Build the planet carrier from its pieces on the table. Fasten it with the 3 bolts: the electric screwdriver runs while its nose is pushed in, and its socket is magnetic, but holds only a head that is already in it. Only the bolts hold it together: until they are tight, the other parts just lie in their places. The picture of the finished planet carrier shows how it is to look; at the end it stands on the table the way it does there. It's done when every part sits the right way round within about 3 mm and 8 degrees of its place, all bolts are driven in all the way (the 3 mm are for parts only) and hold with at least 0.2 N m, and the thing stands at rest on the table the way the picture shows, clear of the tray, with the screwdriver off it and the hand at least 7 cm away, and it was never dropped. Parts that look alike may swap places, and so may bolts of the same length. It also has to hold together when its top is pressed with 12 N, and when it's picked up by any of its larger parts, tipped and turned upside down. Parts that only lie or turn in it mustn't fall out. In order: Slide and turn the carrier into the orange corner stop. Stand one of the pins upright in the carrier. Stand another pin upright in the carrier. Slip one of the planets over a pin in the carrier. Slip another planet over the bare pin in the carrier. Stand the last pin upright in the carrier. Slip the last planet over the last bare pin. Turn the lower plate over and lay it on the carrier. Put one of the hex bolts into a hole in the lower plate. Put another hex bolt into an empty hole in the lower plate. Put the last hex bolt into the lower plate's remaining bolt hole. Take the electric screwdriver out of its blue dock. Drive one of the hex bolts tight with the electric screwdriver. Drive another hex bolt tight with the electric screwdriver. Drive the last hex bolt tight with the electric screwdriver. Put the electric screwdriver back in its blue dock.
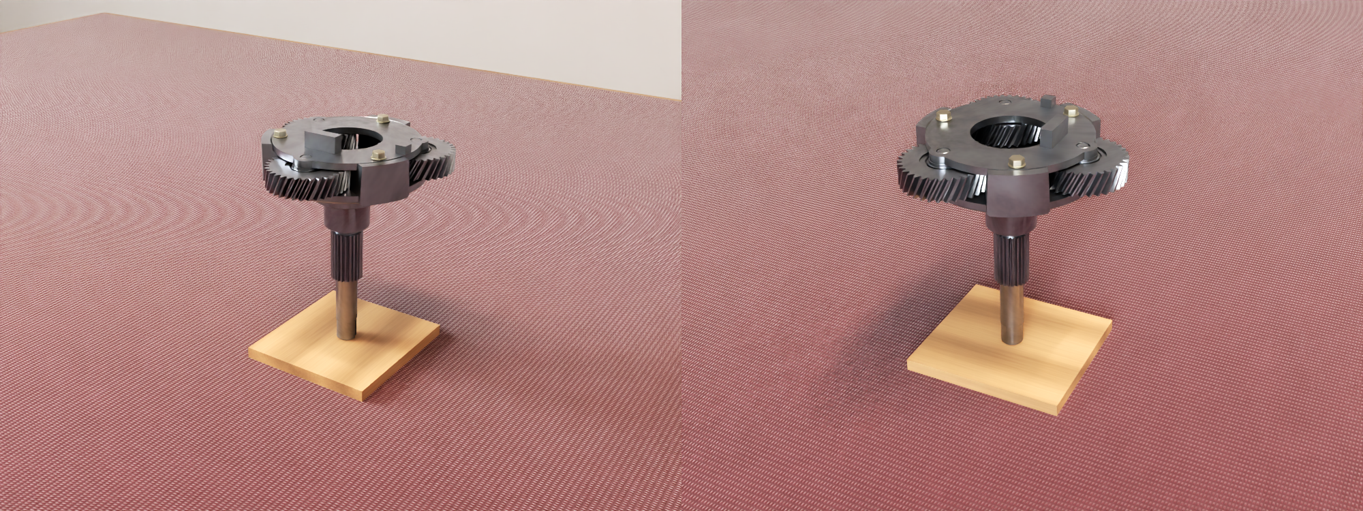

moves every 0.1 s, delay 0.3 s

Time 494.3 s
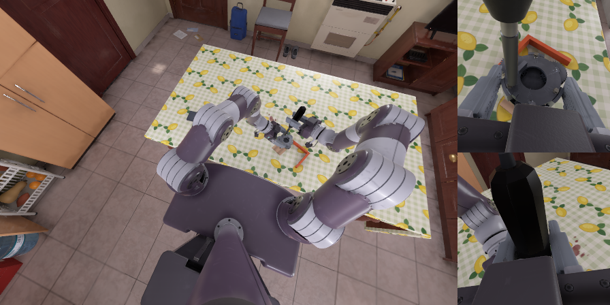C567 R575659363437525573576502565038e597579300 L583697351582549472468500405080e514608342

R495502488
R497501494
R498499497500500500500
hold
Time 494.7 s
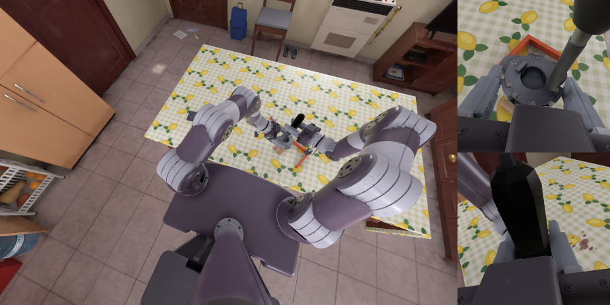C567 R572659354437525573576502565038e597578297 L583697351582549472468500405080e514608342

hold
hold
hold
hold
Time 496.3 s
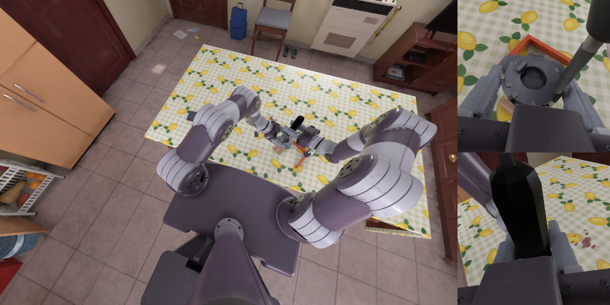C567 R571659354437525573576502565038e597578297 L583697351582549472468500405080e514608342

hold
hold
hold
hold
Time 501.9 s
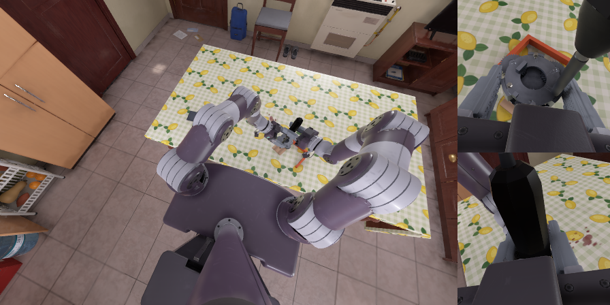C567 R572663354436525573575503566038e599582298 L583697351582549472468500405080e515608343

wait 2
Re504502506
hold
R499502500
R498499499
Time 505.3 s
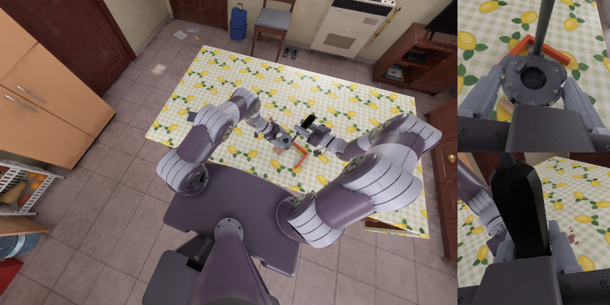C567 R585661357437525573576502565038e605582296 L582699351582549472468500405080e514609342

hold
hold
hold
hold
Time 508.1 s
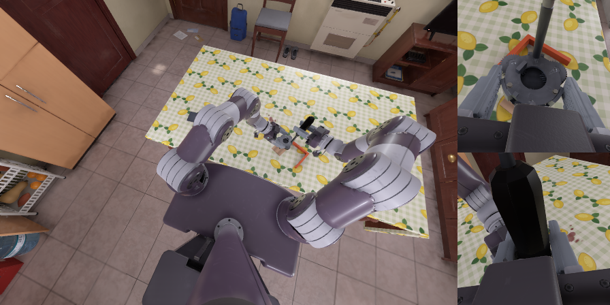C567 R585664357436525573576503565038e606585297 L583699351582549472468500405080e515610343

hold
hold
hold
hold
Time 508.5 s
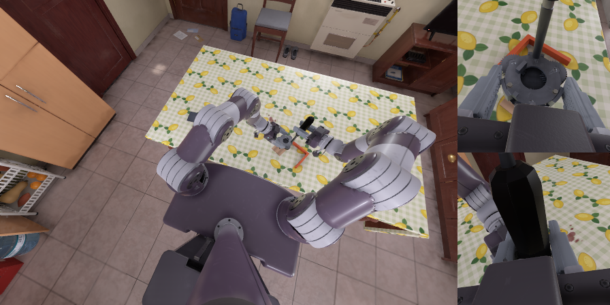C567 R585664356436525573576503565038e606585297 L583699351582549472468500405080e515610343

R498503499
hold
hold
R499503500
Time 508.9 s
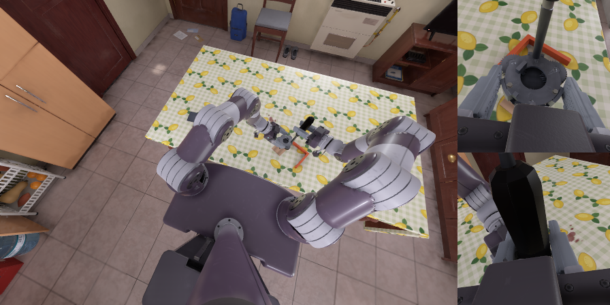C567 R585665356436525573576503565038e606585297 L583699351582549472468500405080e515610343

hold
hold
R498503499
hold
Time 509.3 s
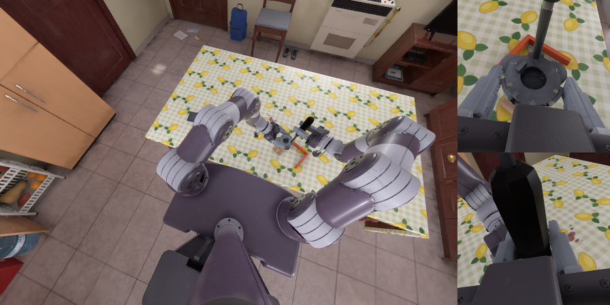C567 R585665357436525573576503565038e606585297 L583699351582549472468500405080e515610343

R499503499
hold
hold
R498503499
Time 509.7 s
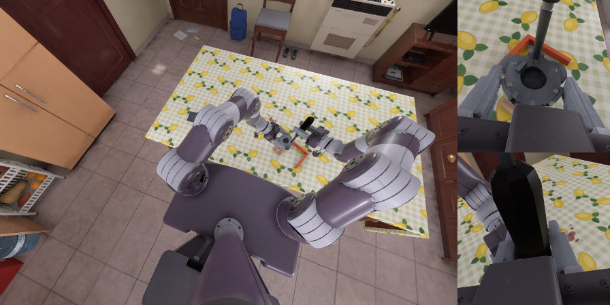C567 R585665357436525573576503565038e606586297 L583699351582549472468500405080e515610343

hold
hold
R499503499
R499503500
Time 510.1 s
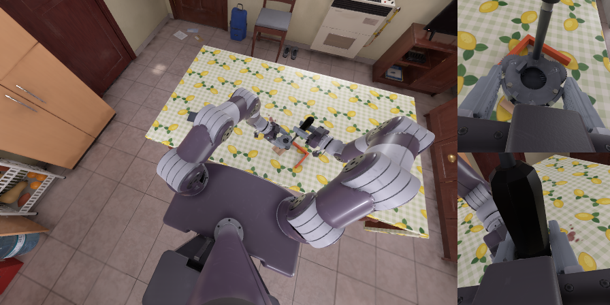C567 R585665357436525573576503565038e606586297 L583699351582549472468500405080e515610343

hold
hold
hold
hold
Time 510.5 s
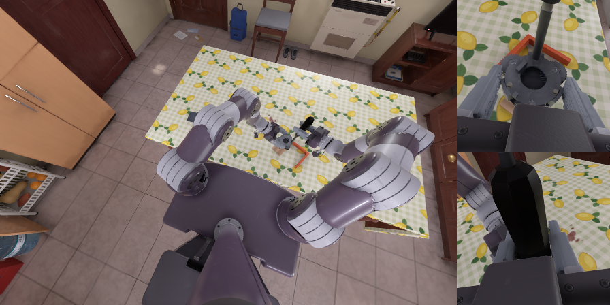C567 R585665357436525573576503565039e606586297 L583699351582549472468500405080e515610343

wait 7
L499499499500500500490
R499500499
R499497499
R499493499
R500489498
R506484496500503499500
R514483493500507500500
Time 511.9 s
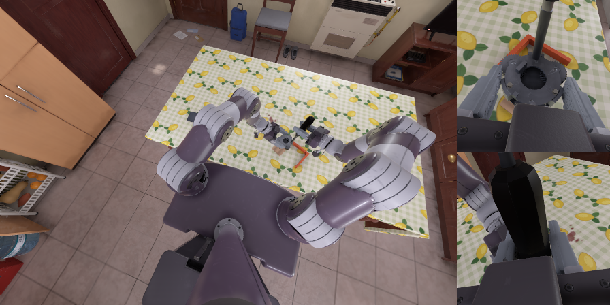C567 R585664356436525573576503565039e606584297 L583699351582549472468500405080e514609343

R526487488500513500500
R538493484501518500500 L499499500500500500514
R546496481501523500500
R551498479500526500500e514495477
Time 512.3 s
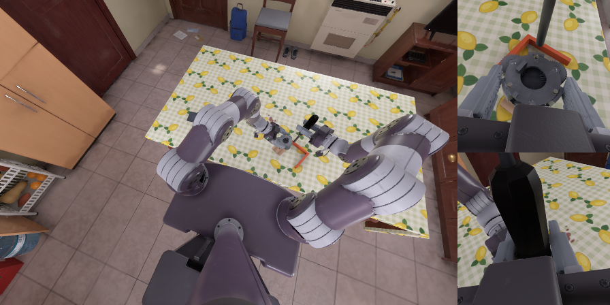C567 R590658354442525578581503559039e606578291 L583699351582549472468500405080e514609342

R552499478500528500500 L499499499
R554500477500530499500
R554500476499530499500 L495499500
R553498475500530500500 L490495502
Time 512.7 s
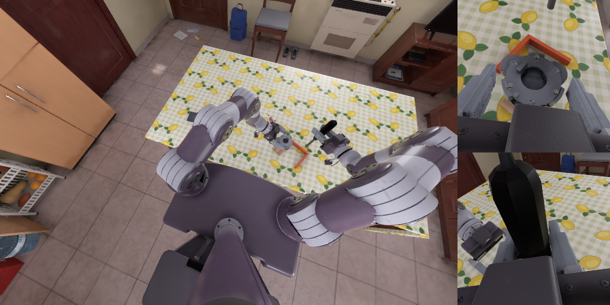C567 R611659347473524593596502528038e612578281 L582701351582549472468500405094e514611343

R554498474500530500500 L486494504
R554499474500530499500 L483492505
R554499473500530499500 L476489507501500502500
R553498473499530500500 L469486508502500506500
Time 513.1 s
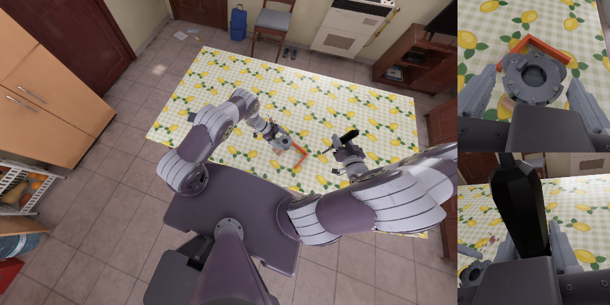C567 R636659337515524596599502484039e613577274 L580700352582550472468500405094e512609344

R553497471499529500500 L464482509503500510500
R552497471500528499500 L464480508504500511500
R552498470500527499500 L467480506504500511500
R551498470500526500500 L471482505503501510500
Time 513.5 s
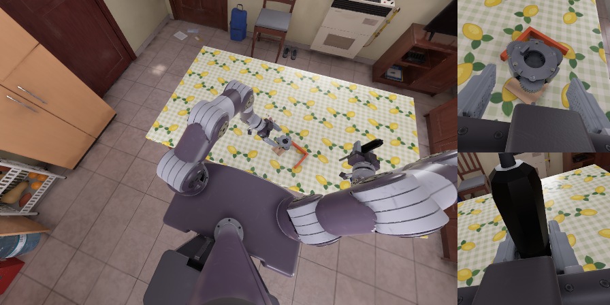C567 R660659326554525580583502444038e614577272 L569695355579555474469500405094e506598347

R549499470500524500500 L479486504501501507500
R547502471499522500500 L486490502501501504500
R537518478499518500500 L492495501
R524534486500513500500
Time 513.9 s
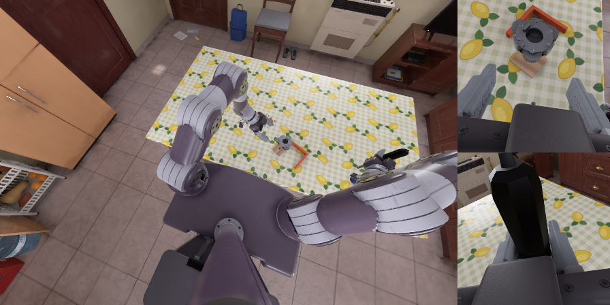C567 R683660313580525555557501418038e616580273 L556688358571567477469501405094e500585347

R510542493500508499500
R501543497
R496537498
R495526499
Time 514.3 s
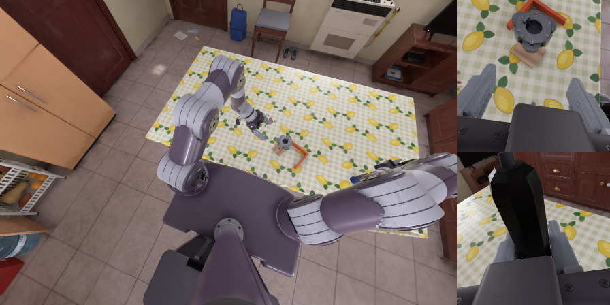C567 R698670305590525535536501407038e621594275 L553686359569569477468500405094e499583346

R496515500
R498508500
R498504500
hold
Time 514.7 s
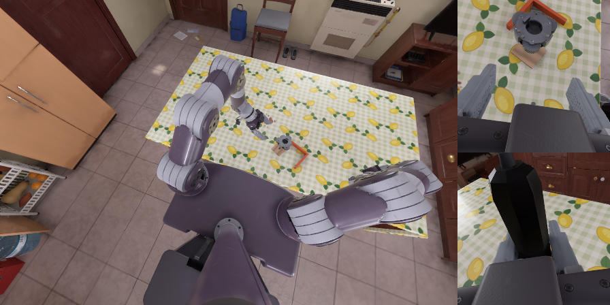C567 R698685304591524534535500406038e622606276 L553686359569569477468500405094e499583346

hold
hold
hold
hold
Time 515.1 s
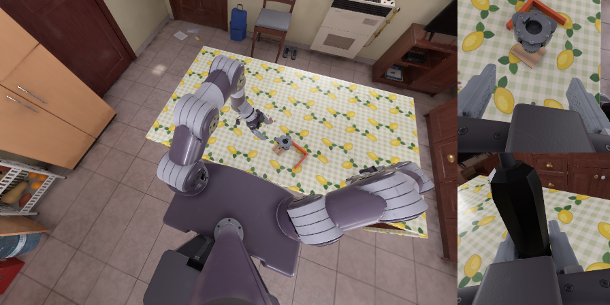C567 R698687304591525534535500406038e623608276 L553686359569569477468500405094e499583346

R499498499
R499500499
R499503500
R498504500
R498503499
R498503499
R498503499
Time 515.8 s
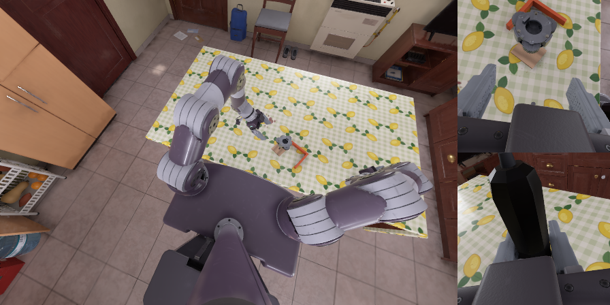C567 R698689304591524534535500406038e623609276 L553686359569569477468500405094e499583346

R498503500
R498503500
R498503499
R499502499
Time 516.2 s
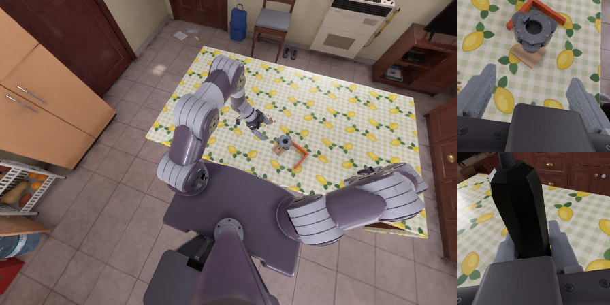C567 R698691304591524534535500406038e623612276 L553686359569569477468500405094e499583346

hold
hold
hold
hold
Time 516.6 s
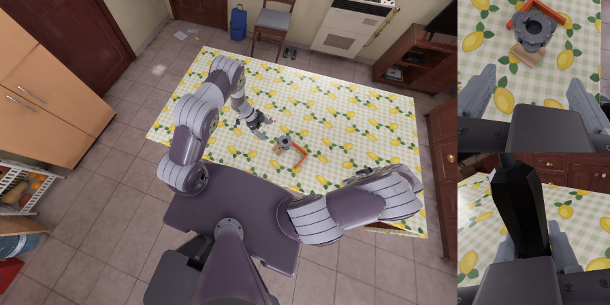C567 R698693304591524534535500406038e623613276 L553686359569569477468500405094e499583346

hold
R498500499500500501526
hold
R498499499500500500500
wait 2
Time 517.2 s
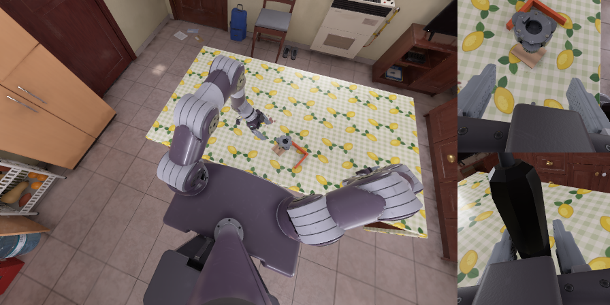C567 R698693304591525534535501406064e623613276 L553686359569569477468500405094e500583346

R497497499
R494496497
R489495496
R484494495
R478493492
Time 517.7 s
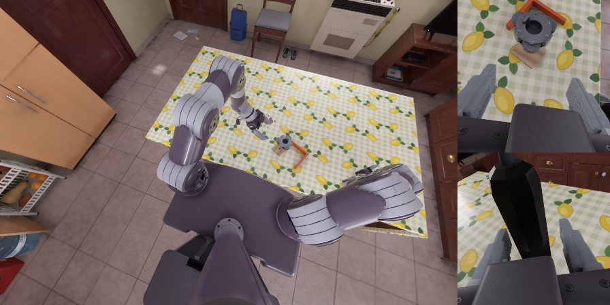C567 R696693304591525534535501406064e623613276 L553686359569569477468500405094e499583346

R472491490
R471490490
R473491490
R480493492
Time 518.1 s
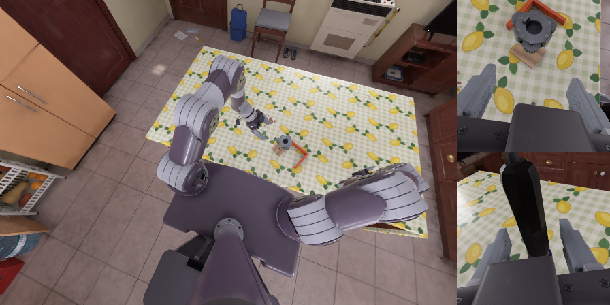C567 R688690301591525534535501406064e621608276 L553686359569569477468500405094e500583346

R487495495
R493497497
R497498499
hold
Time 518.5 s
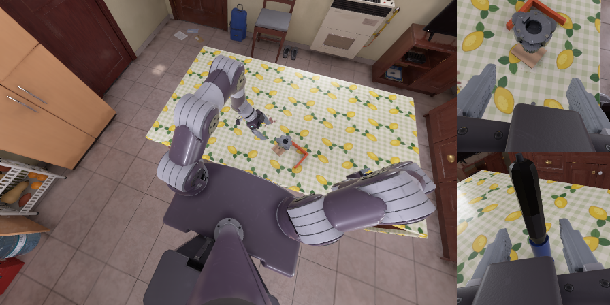C567 R679688298591525534535501406064e619604275 L554686359569569477468500405094e500583346

hold
hold
hold
hold
